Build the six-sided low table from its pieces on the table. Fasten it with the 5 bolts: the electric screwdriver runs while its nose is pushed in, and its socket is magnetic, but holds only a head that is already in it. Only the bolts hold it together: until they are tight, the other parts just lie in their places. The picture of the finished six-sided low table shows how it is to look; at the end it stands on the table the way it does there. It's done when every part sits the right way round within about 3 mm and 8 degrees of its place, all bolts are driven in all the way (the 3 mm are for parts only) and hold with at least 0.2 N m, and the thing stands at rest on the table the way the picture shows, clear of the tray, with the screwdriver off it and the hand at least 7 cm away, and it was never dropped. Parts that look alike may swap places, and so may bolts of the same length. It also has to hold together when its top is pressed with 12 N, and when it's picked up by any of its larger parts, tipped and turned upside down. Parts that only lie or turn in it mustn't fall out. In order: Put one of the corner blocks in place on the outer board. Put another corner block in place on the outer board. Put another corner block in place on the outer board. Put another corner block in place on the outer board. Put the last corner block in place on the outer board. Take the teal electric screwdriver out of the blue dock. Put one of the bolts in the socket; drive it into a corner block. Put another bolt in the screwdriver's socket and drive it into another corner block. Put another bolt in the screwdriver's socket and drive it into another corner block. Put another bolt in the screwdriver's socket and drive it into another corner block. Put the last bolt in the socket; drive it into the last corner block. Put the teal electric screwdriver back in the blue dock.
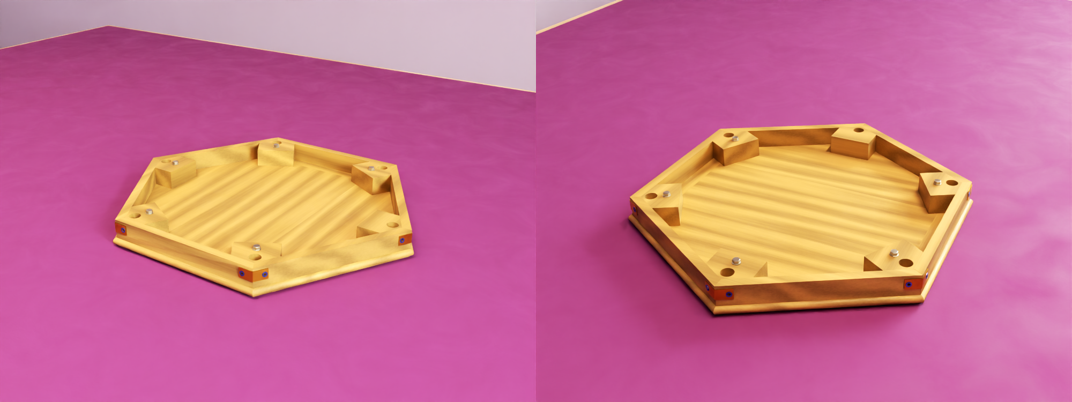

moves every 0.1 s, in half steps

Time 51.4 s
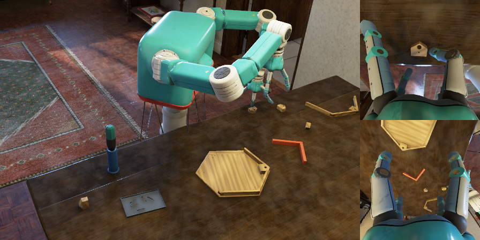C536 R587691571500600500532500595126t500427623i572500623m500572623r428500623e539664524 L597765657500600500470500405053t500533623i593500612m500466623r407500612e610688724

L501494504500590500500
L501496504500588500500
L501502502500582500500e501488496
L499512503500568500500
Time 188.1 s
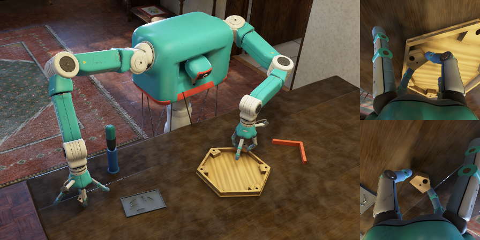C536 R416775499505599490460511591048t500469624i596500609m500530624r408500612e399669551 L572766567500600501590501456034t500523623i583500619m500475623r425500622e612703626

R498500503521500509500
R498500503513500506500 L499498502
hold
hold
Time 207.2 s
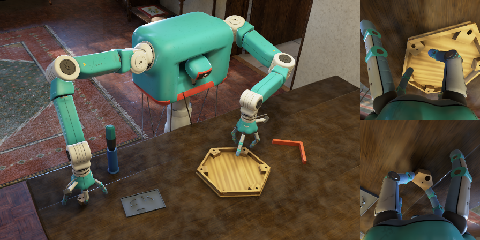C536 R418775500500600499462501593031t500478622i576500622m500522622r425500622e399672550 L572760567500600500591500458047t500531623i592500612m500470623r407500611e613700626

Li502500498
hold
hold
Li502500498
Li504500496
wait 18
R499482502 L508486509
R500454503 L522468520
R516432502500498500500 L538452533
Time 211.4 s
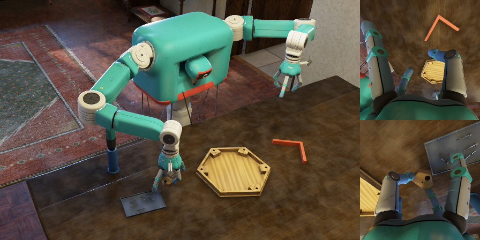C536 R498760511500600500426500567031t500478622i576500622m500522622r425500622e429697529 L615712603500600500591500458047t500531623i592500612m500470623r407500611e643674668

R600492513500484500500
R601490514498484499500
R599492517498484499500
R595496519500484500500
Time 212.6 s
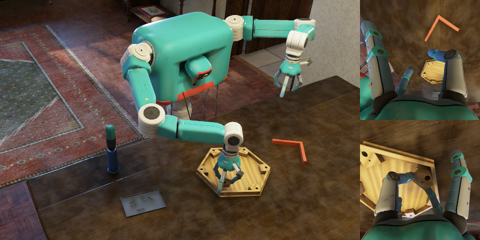C536 R549765518500600500410500544031t500478622i576500622m500522622r425500622e478707529 L615712603500600501591500458047t500531623i592500612m500470623r407500611e642674668

R497508500
R499500502
hold
hold
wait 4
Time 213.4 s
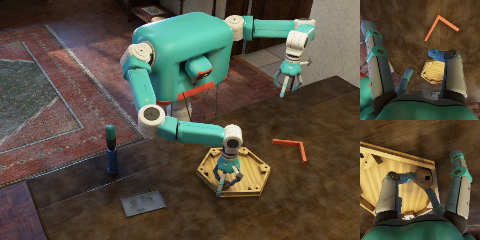C536 R549767517500600500410500544031t500478622i576500622m500522622r425500622e478708529 L615712603500600501591500458047t500531623i592500612m500470623r407500611e642674668

hold
hold
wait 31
R498500506497500500500
R495502509
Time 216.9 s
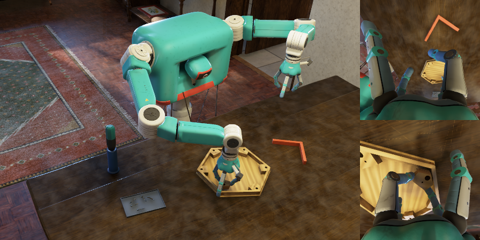C536 R549768518500600500410500544031t500478622i576500622m500522622r425500622e478708529 L615712603500600501591500458047t500531623i592500612m500470623r407500611e642674668

R495506506
R497510500
R500512497
R500512497
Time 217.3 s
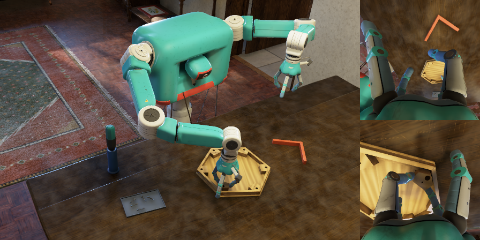C536 R549770518500600499410500544031t500478622i576500622m500522622r425500622e477709529 L615712603500600501591500458047t500531623i592500612m500470623r407500611e642674668

R498510499
R498508499
hold
hold
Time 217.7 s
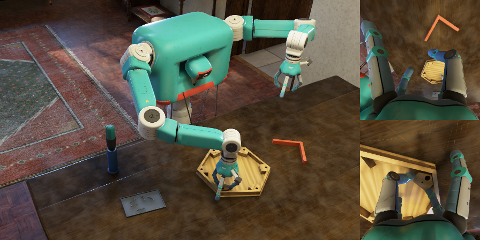C536 R548773517500600499410500544031t500478622i576500622m500522622r425500622e478710530 L615712603500600501591500458047t500531623i592500612m500470623r407500611e642674668

hold
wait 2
R497498498498502499500
R495498493
R497498495
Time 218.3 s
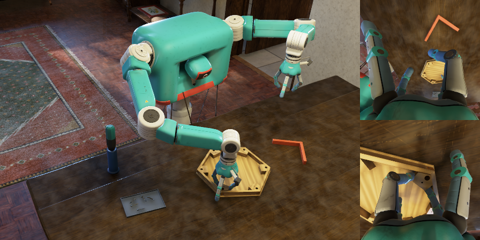C536 R548773517500600499410501544029t500479622i576500622m500521622r425500622e477710530 L615712603500600501591500458047t500531623i592500612m500470623r407500611e642674668

R500500497t500515493
R497500498
R493500499
hold
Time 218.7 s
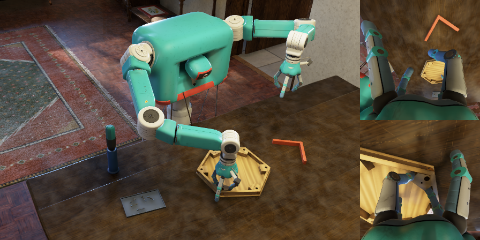C536 R548773516501600499410501544029t500479622i576500622m500521622r425500622e477710530 L616712603500600501591500458047t500531623i592500612m500470623r407500611e643674668

R498498499t500516492
Rm500478488
R499498502
Rt500515493
R499498502
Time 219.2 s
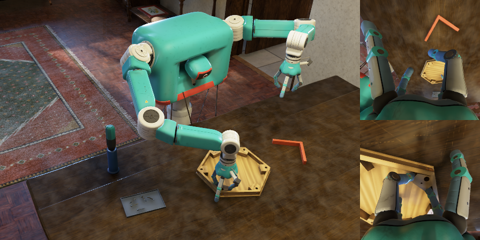C536 R548774516500600499410501545028t500479622i576500622m500521622r425500622e477710530 L615712603500600501591500458047t500531623i592500612m500470623r407500611e642674668

R500500503
R500498503
hold
hold
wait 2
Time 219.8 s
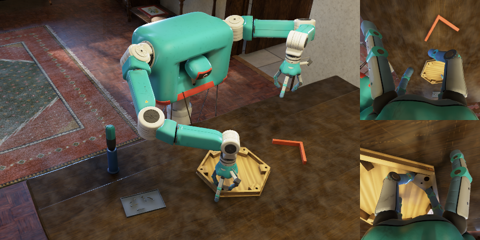C536 R548774516500600499410501544028t500479622i576500622m500521622r425500622e477710530 L615712603500600501591500458047t500531623i592500612m500470623r407500611e642674668

Re501488496
Rt500512495m500483492
Rt500504499m500494498
Rt500499500m500501500
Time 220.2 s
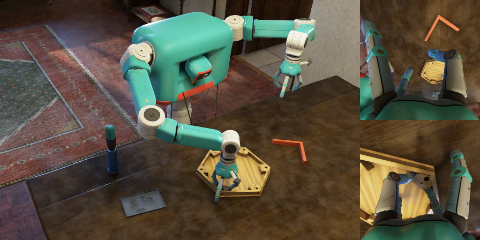C536 R548774516500600499410501544029t500479623i576500622m500521622r425500622e477709529 L615712603500600501591500458047t500531623i592500612m500470623r407500611e642674668

Rt500498500m500502500
Rt500497499m500504500
Rt500497500m500504500
Rt500497500i503500499r497500499
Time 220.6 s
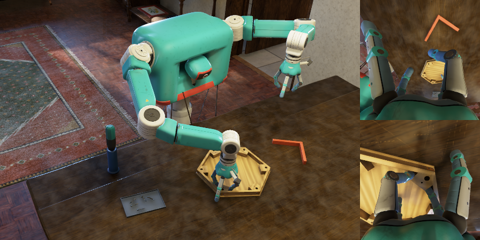C536 R548774517500600499410501544036t500475622i576500622m500524622r425500622e477709529 L615712603500600501591500458047t500531623i592500612m500470623r407500611e642674668

Ri510500495m500503500r491500495
Rt500495500i512500493m500505500r485500492
R500494503i514500491
R501488506i511500493r491500494
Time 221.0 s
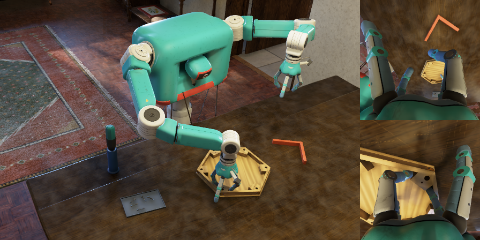C536 R548774517500600499410501544043t500472623i585500617m500528623r415500617e477709529 L615712603500600501591500458047t500531623i592500612m500470623r407500611e642674668

R501478506t500498501i509500493m500502501r492500494
R502468504r493500495
R500456503i503500497
R499448502r498500498
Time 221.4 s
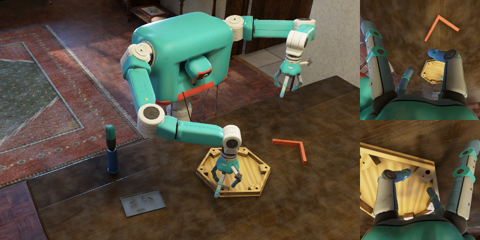C536 R548767517500600499410501544049t500469623i593500611m500531623r404500609e477706528 L616712603500600501591500458047t500531623i592500612m500470623r407500611e642674668

R500452500
R500462503r498500498
R500476503
hold
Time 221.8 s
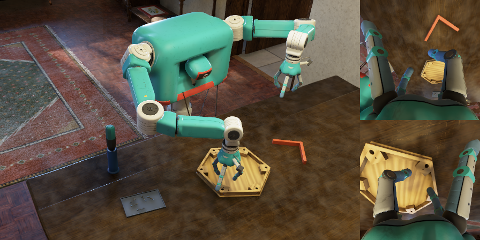C536 R549759518500600499410501544049t500469623i593500611m500531623r406500610e477702527 L616712603500600501591500458047t500531623i592500612m500470623r407500611e642674668

hold
hold
hold
hold
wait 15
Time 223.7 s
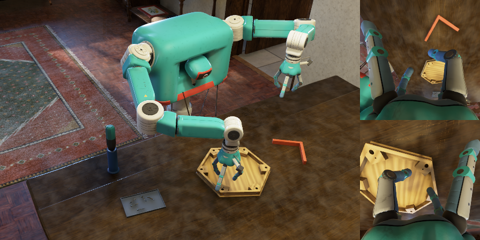C536 R549760518500600499410501544049t500469623i593500611m500531623r405500610e477702527 L615712603500600501591500458047t500531623i592500612m500470623r407500611e642674668

hold
hold
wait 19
R493486502
R481464505
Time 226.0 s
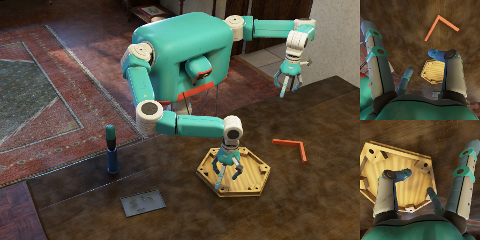C536 R548758518500600499410501545049t500469623i593500611m500531623r405500610e476702527 L616712603500600501591501458047t500531623i592500612m500470623r407500611e642674668

R470442509
R463428514
R460418514
R462416513502500501500
